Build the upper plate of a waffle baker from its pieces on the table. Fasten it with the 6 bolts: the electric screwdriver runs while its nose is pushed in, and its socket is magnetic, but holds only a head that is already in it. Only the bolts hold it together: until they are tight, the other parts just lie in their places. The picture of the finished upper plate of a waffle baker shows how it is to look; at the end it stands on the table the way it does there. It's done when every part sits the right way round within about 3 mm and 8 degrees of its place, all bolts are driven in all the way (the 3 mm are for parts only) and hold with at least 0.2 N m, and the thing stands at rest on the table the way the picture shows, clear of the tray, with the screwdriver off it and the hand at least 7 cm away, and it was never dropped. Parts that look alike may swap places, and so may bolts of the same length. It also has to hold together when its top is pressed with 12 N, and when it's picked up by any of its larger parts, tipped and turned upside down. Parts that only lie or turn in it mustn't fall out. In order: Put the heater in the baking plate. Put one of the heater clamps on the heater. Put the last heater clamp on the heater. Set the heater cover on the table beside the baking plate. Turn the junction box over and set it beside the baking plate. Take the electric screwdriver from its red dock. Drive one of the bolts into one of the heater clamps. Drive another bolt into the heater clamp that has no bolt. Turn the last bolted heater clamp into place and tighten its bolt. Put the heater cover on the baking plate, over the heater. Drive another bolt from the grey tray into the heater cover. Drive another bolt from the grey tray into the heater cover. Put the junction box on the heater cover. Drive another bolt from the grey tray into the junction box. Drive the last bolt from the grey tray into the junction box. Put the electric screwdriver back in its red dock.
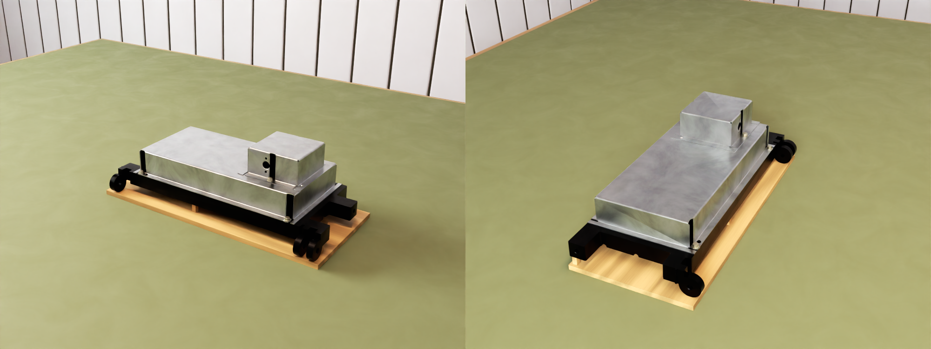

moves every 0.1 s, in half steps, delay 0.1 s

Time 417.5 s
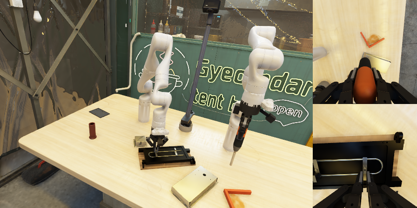C525 R517667457501600501401501484007e512524504 L603602410501600501449501414035e631505481

R500502500500490500500
R498502501500492500500
R500502500500494500500
hold
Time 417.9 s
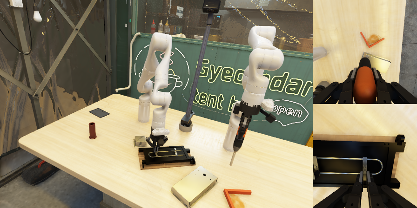C525 R517667457501600501403501477007e511524504 L603602410501600501449501414035e631505481

R500502500
hold
hold
hold
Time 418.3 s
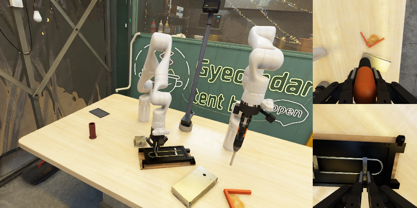C525 R517667457501600501403501476007e511524504 L603602410501600501449501414035e631505481

hold
hold
hold
hold
